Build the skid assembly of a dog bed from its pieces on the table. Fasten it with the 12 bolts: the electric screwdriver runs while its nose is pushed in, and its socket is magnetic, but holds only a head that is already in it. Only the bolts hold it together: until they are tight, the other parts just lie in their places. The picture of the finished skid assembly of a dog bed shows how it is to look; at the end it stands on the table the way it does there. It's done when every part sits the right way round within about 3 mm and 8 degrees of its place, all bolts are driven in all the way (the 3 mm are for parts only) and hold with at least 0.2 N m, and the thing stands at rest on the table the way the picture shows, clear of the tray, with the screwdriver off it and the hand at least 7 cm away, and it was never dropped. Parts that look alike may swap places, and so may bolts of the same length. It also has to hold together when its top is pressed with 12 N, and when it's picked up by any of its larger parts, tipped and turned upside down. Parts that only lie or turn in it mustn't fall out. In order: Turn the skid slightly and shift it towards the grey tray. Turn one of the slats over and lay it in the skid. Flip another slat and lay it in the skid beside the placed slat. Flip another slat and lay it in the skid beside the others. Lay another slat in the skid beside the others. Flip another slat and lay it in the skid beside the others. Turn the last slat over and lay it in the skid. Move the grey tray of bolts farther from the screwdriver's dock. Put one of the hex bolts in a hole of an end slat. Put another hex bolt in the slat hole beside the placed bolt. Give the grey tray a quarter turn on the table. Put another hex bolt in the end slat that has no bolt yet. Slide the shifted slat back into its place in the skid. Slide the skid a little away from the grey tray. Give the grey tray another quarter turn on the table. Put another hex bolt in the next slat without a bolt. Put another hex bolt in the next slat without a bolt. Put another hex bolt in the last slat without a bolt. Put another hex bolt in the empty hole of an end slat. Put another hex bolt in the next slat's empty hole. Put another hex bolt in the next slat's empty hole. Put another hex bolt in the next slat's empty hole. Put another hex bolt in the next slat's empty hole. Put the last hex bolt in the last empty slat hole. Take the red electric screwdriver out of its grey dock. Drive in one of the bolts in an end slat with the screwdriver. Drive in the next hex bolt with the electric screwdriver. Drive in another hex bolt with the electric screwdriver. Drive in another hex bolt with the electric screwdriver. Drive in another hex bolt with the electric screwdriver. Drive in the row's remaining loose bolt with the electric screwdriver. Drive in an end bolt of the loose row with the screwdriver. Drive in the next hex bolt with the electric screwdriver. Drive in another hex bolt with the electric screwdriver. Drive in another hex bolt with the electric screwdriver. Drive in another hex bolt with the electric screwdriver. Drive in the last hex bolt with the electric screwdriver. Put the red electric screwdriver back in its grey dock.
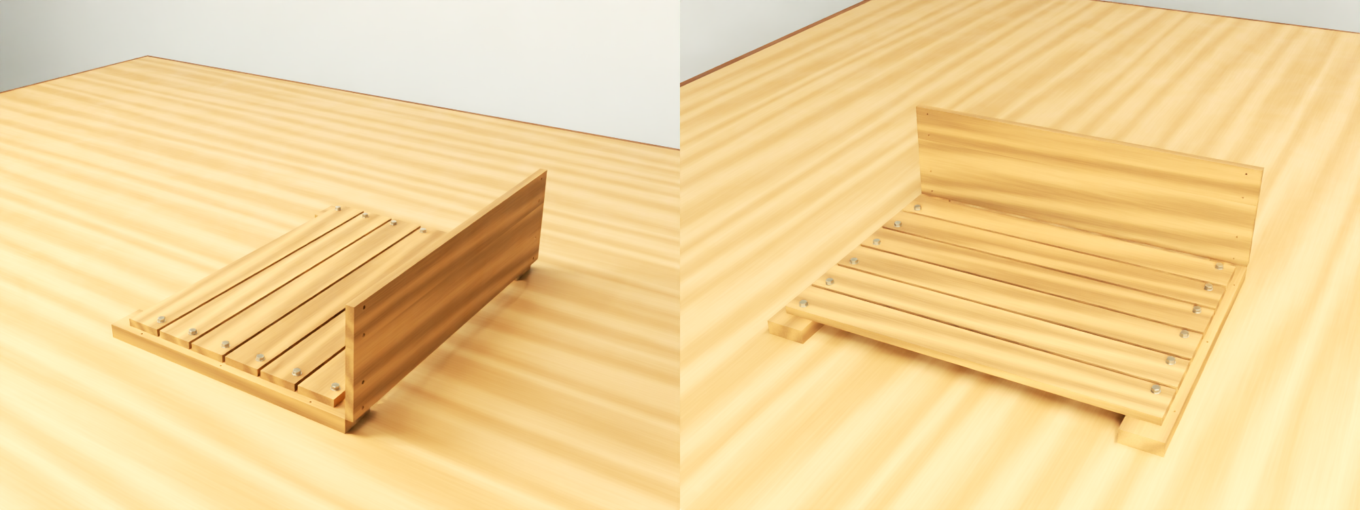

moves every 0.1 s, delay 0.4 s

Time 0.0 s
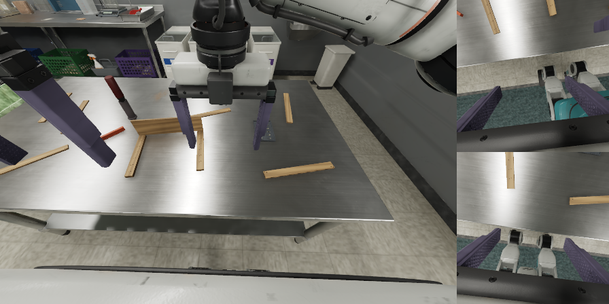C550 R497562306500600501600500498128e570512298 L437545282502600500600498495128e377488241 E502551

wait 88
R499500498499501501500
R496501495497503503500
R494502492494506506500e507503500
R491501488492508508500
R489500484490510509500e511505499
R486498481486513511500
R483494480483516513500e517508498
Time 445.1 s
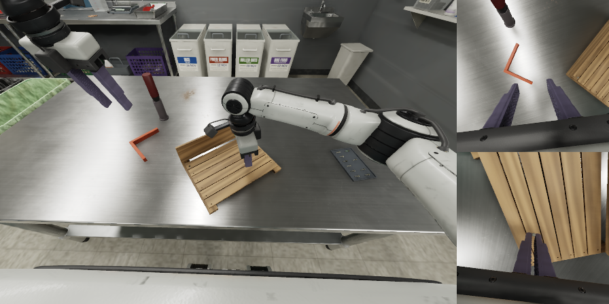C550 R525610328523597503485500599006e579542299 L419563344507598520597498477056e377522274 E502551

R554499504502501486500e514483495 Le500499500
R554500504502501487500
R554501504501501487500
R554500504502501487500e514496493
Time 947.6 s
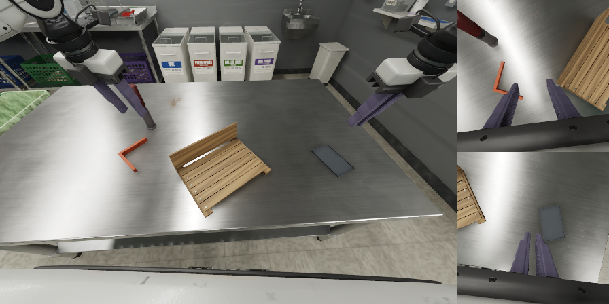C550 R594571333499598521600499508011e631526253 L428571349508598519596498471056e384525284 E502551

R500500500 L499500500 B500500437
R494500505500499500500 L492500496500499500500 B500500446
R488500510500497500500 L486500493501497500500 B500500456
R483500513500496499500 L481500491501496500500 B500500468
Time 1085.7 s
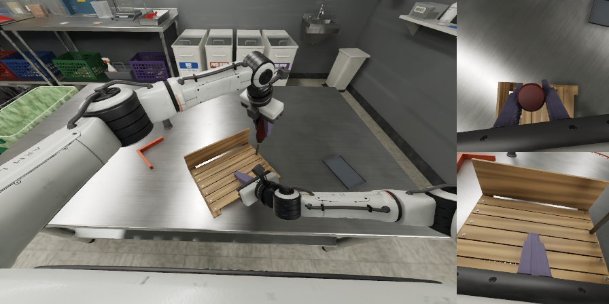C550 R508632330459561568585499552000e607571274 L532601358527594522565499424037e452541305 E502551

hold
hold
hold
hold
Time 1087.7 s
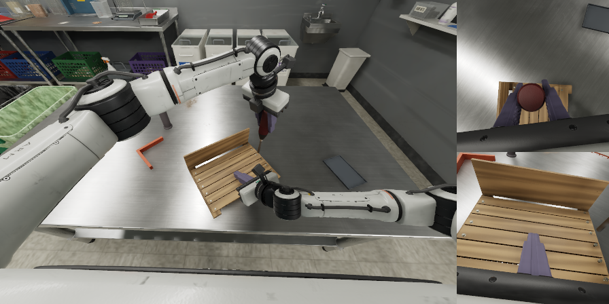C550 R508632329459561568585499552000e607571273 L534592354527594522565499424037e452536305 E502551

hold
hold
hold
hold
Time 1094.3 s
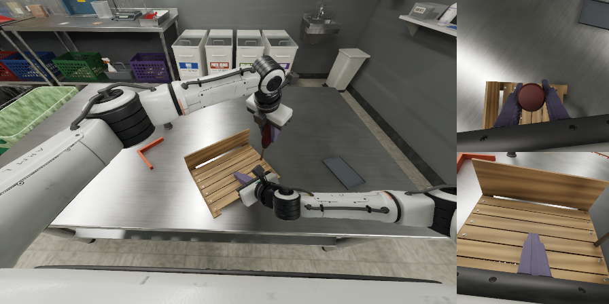C550 R508633330459561568585499552000e607571273 L536601351527594522565499424037e453541304 E502551

hold
L500507501
hold
L500508501
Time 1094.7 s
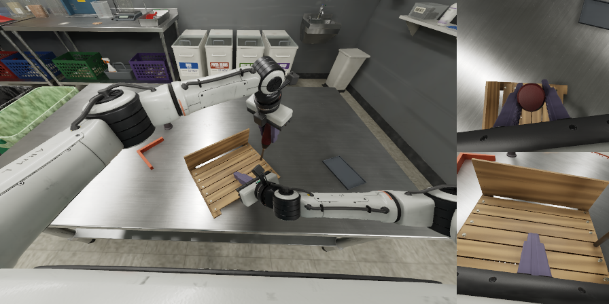C550 R508633330459561568585499552000e607571273 L536601351527594522565499424037e453541304 E502551

hold
hold
L500508500
hold
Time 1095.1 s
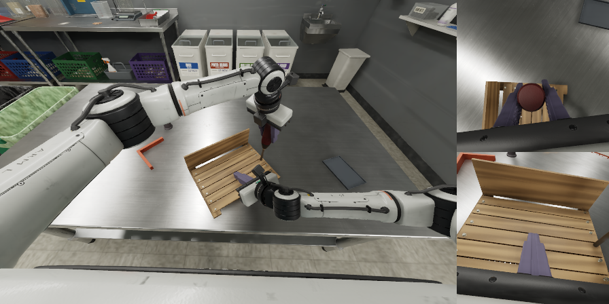C550 R508633330459561568585499552000e607571273 L536601351527594522565499424037e453541304 E502551

hold
L500508501
hold
hold
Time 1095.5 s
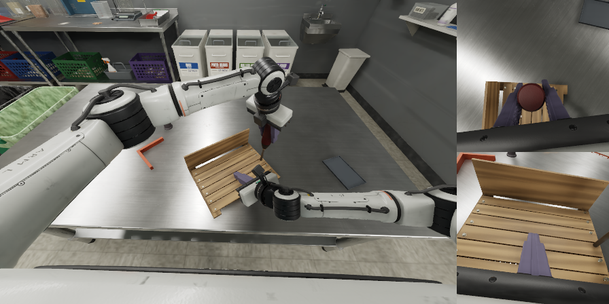C550 R508633330459561568585499552000e607571273 L536602351527594522565499424037e453542304 E502551

L500508500
hold
hold
hold
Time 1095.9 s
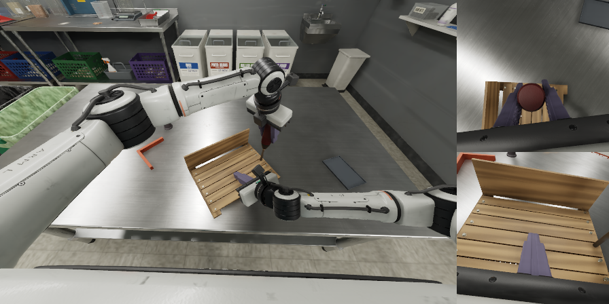C550 R508633330459561568585499552000e607571273 L536602351527594522565499424037e453542304 E502551

hold
hold
L500508501
hold
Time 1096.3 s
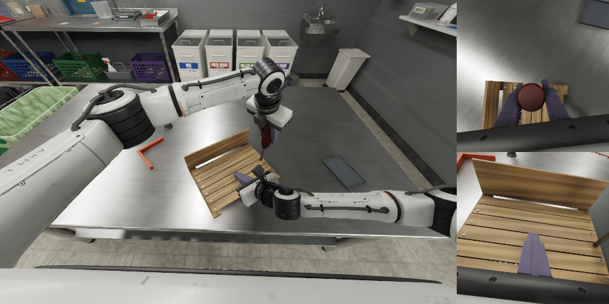C550 R508633330459561568585499552000e607571273 L536602351527594522565499424037e453542304 E502551

hold
hold
hold
hold
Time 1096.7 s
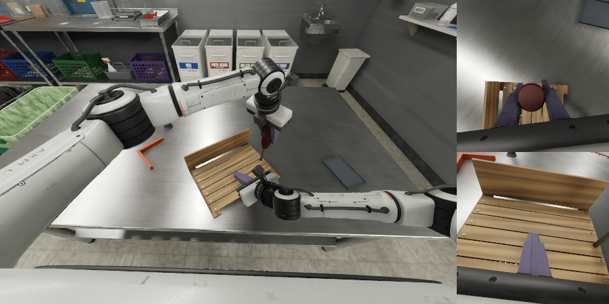C550 R508633330459561568585499552000e607571273 L536602351527594522565499424037e453542304 E502551

hold
L500507500
L500505500
L500501501
L500495501
L500490500
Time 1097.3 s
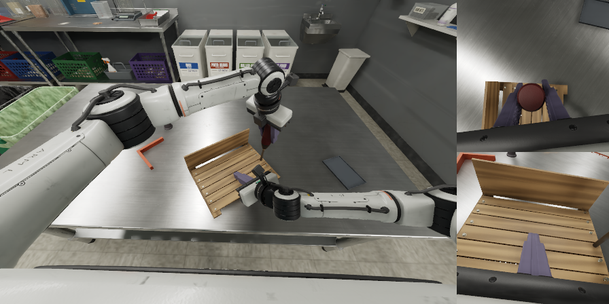C550 R508633330459561568585499552000e607571273 L536602351527594522565499424037e453542304 E502551

L501484499
L503479494
L507482488
L509487485
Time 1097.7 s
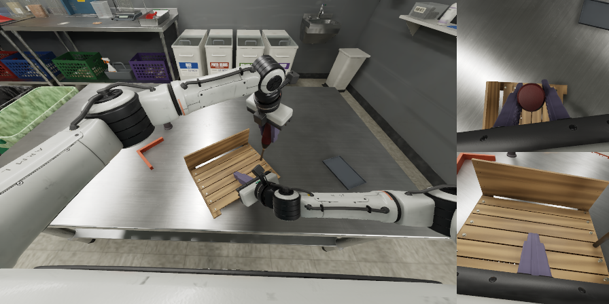C550 R507633329459561568585499552000e607571273 L536600351527594522565499424037e453541304 E502551

L509493486
L507497490
L503499495
hold
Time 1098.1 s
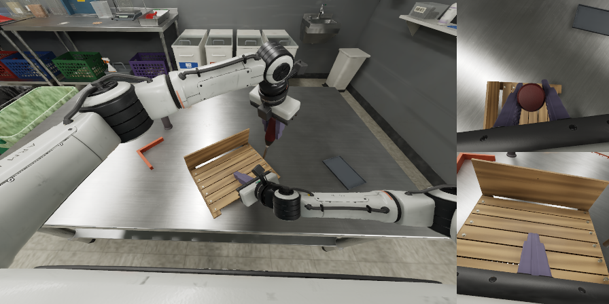C550 R508633329459561568585499552000e607571273 L539592347527594522565499424037e454537304 E502551

hold
hold
hold
hold
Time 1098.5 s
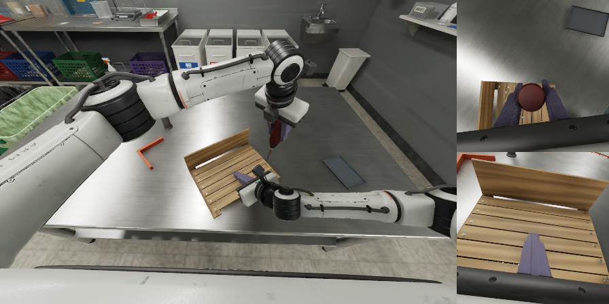C550 R508633329459561568585499552000e607571273 L540592344527594522565499424037e455537304 E502551

hold
hold
hold
hold
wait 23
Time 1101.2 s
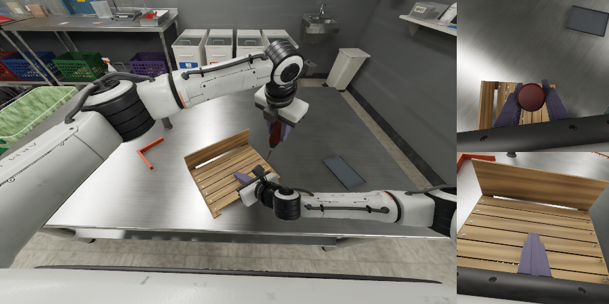C550 R508633329459561568585499552000e607571273 L540592344527594522565499424037e455537304 E502551

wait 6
L500500500
L500504500
L501509500
L501512500
L500513500
L500512499
L500508500
L500507500
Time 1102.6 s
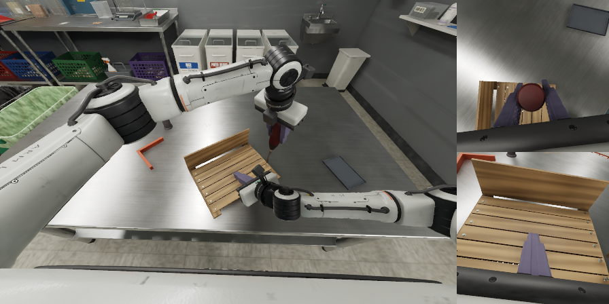C550 R508633329459561568585499552000e607571273 L541596344527594522565499424037e455539304 E502551

L499508500e499501500
L499509500
L500509501
hold
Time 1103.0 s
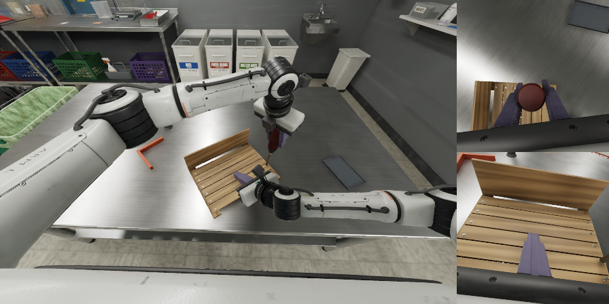C550 R508633330459561568585499552000e607571273 L541599344527594522565499424037e455541304 E502551

L500506500
L500506500
hold
hold
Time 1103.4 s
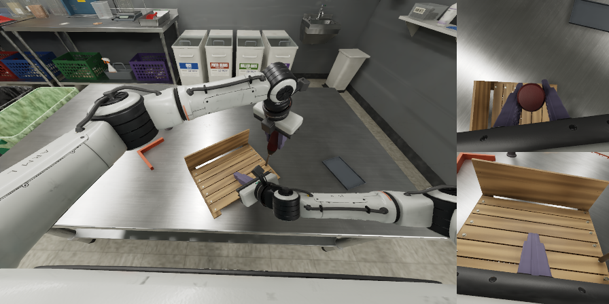C550 R508634330459561568585499552000e607571273 L541601344527594522565499424037e455542304 E502551

hold
hold
hold
hold
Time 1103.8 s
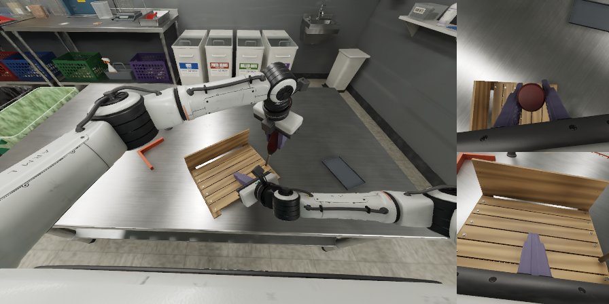C550 R508634330459561568585499552000e607571273 L541601344527594522565499424037e455542304 E502551

L500506500
hold
L500506500
L500506500
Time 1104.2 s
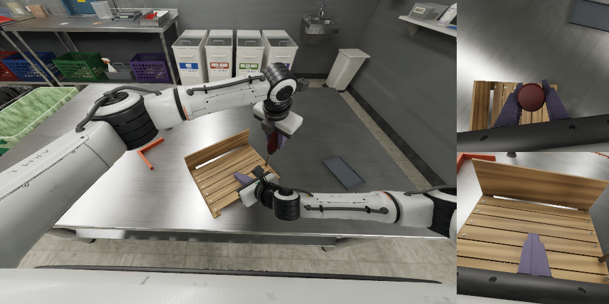C550 R508634329459561568585499552000e607571273 L541602344527594522565499424037e455542304 E502551

L500507500
hold
hold
L500507500
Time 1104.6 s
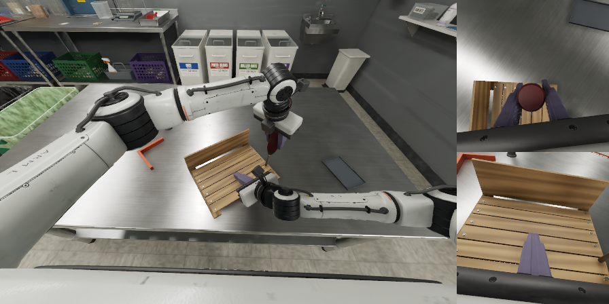C550 R508634329459561568585499552000e607571273 L541602344527594522565499424037e455542304 E502551

hold
L500507500
hold
L500508501
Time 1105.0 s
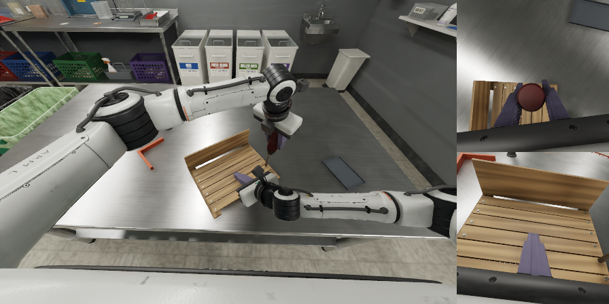C550 R508634330459561568585499552000e607571273 L541602344527594522565499424037e455542304 E502551

hold
L500508500
L500509500
hold
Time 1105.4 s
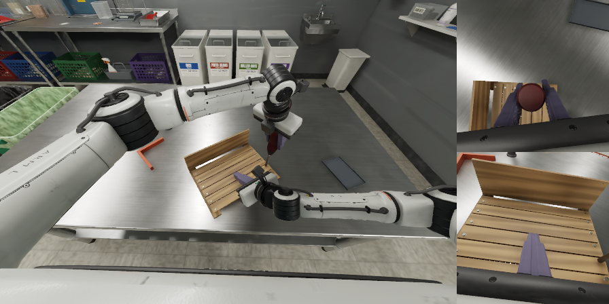C550 R508634330459561568585499552000e607571273 L541602344527594522565499424037e455543304 E502551

hold
hold
hold
hold
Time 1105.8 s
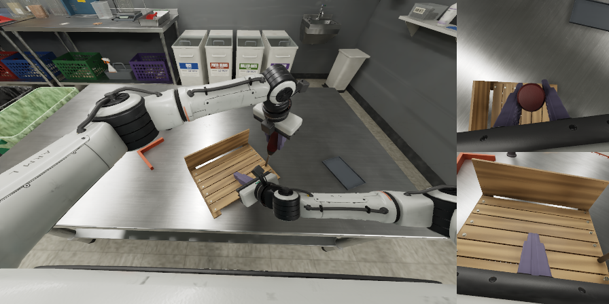C550 R508634330459561568585499552000e607571273 L541602344527594522565499424037e455543304 E502551

hold
hold
hold
hold
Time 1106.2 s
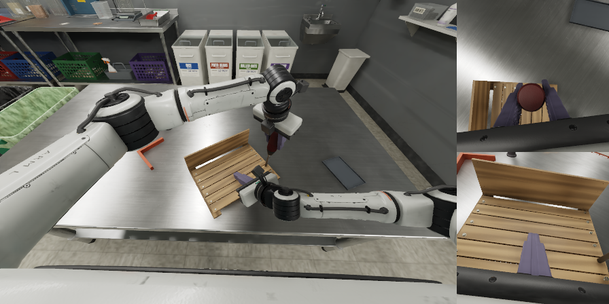C550 R508634330459561568585499552000e607571273 L541602344527594522566499425037e455543304 E502551

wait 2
L500507501
L500505500
L500502500
L500497500
L500492500
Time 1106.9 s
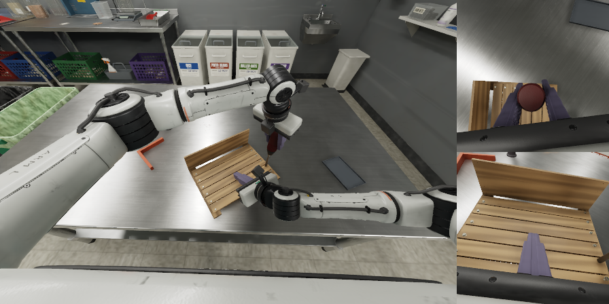C550 R508634330459561568585499552000e607571273 L541602344527594522565499424037e455543304 E502551

L501487499
L502479497
L505481492
L508485487
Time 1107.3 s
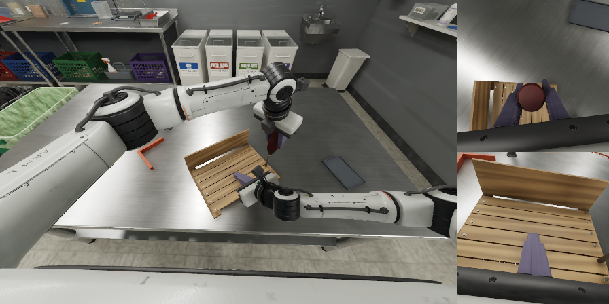C550 R507634329459561568585499552000e607571273 L540601344527594522565499424037e454542304 E502551

L510491485
L508497487
L504499493
L501500498
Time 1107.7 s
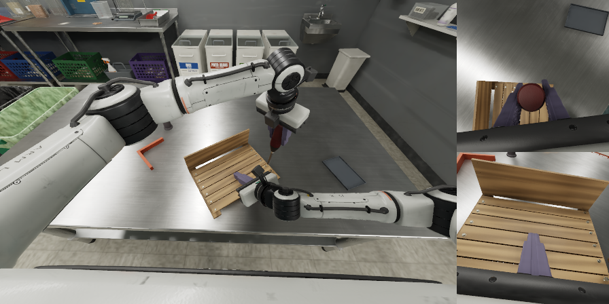C550 R508634329459561568585499552000e607571273 L543593340527594522565499424037e456538304 E502551

hold
hold
hold
L500499500
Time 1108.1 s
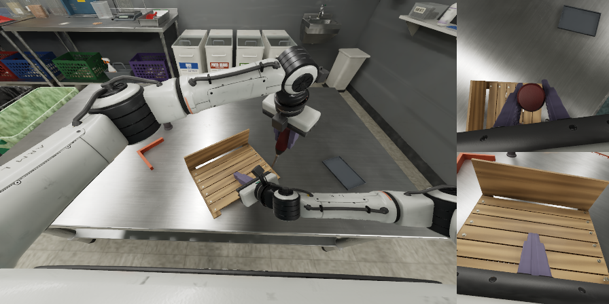C550 R508634329459561568585499552000e607571273 L545593337527594522565499424037e457538304 E502551

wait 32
L500502500
L500507500e499500500
L500511500
L500513499
L500512499
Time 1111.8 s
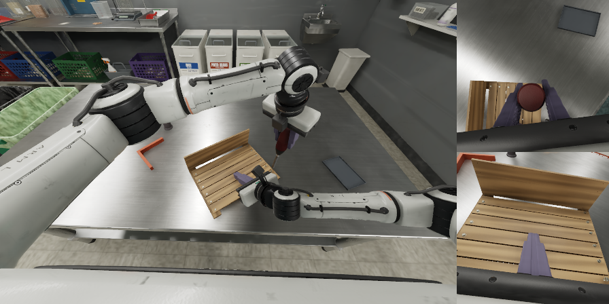C550 R508634329459561568585499552000e607571273 L545593337527594522565499424037e457538304 E502551

L500509500
L499508500
L500507500
L500509500
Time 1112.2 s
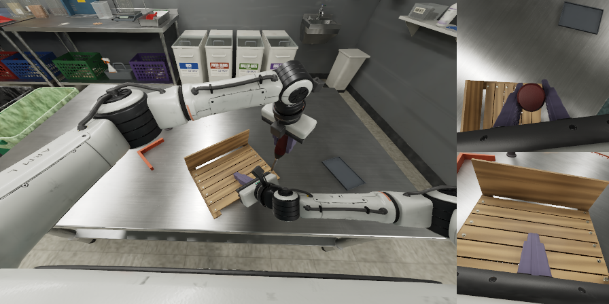C550 R508634329459561568585499552000e607572273 L545599336527594522565499424037e457541303 E502551

L500509501
L499509501
hold
hold
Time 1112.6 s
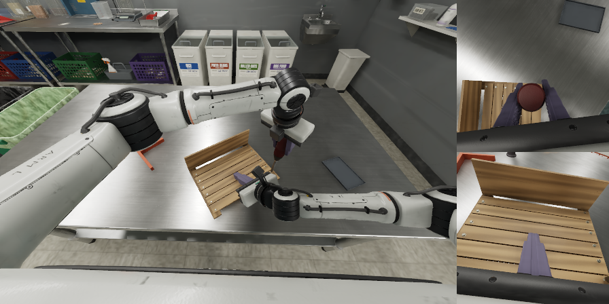C550 R508634330459561568585499552000e607572273 L545601336527594522565499424037e457542303 E502551

hold
hold
hold
hold
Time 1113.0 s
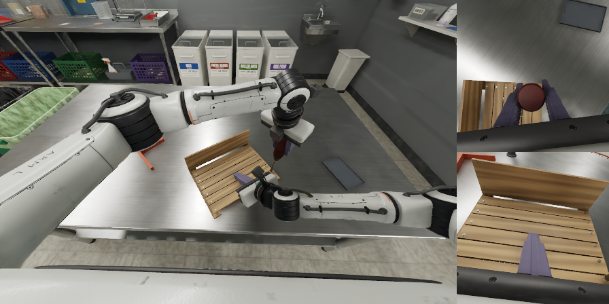C550 R508634330459561568585499552000e607572273 L545601337527594522565499424037e457543303 E502551

hold
L501506499
L502506499
L502506500
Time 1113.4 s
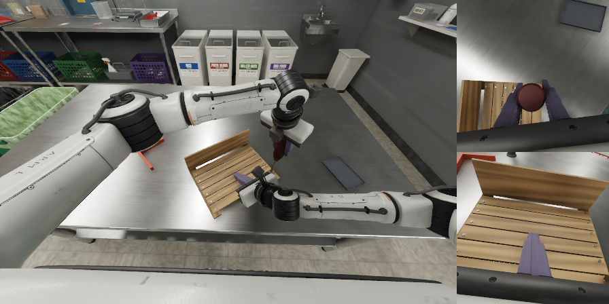C550 R508634330459561568585499552000e607572273 L545602337527594522565499424037e457543303 E502551

L502506501
L501506502
L500505502
L499505502
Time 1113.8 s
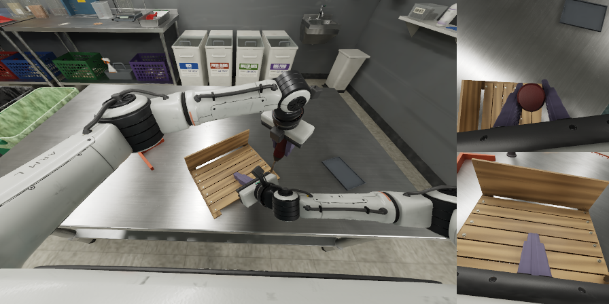C550 R508634330459561568585499552000e607572273 L545602337526594522565500424037e458543303 E502551

L498505501
L498505500
L498505499
L499505499
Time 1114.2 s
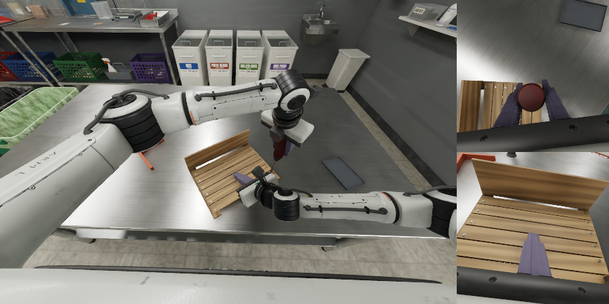C550 R508634330459561568585499552000e607572273 L545602337527594521565499424037e458543303 E502551

L500505498
L501505498
L502505498
L502505499
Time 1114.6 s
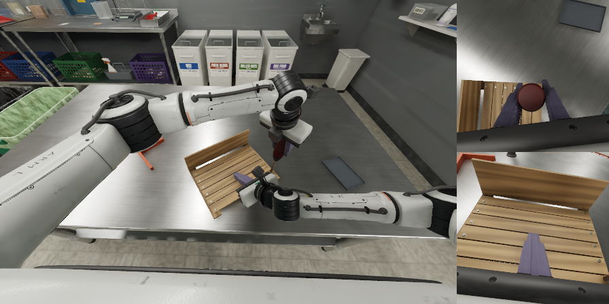C550 R508634330459561568585499552000e607572273 L545602337528594522565499424037e456543303 E502551

L502504500
L501504501
L500504501
L499504500
